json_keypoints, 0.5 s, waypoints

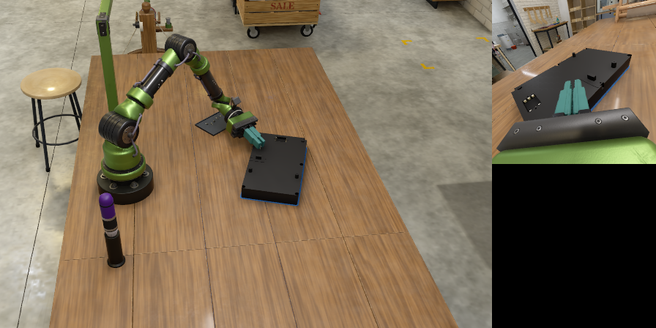R 434 108 820, 49 -84 -23, -86 -50 0, 6. Camera 143 -1389 1902, 13 78 -61, 99 -14 3
{"arm": {"points": [374.7, 209.3, 847.4, 444.8, 114.9, 820.2, 422.3, 101.7, 820.3]}}

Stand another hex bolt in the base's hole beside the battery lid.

{"arm": {"points": [374.8, 206.5, 854.3, 450.9, 117.8, 820.2, 416.5, 97.3, 820.5]}}
